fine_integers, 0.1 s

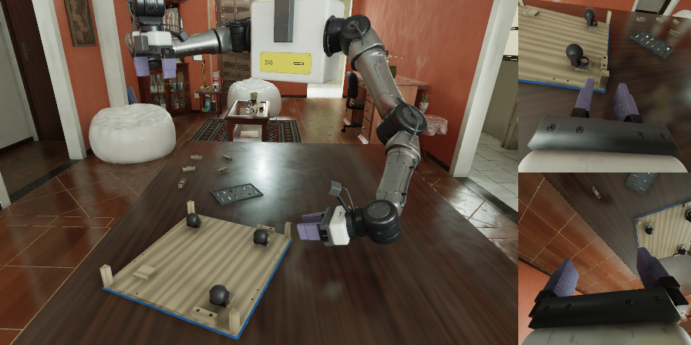R 547 -166 381, 0 0 -100, 0 100 0, 94. L 564 312 50, 14 -94 -31, -99 -15 0, 34. Base. Camera 1181 548 466, -79 -47 -39, -52 86 1
54737,-16583,38057,-29,31388,9,9400,56391,31222,5027,15648,-13470,11345,3413,0,0,0

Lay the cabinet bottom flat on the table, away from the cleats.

54747,-16604,38058,-30,31388,9,9400,56545,30631,4875,15638,-13469,11347,3412,9,-15,1
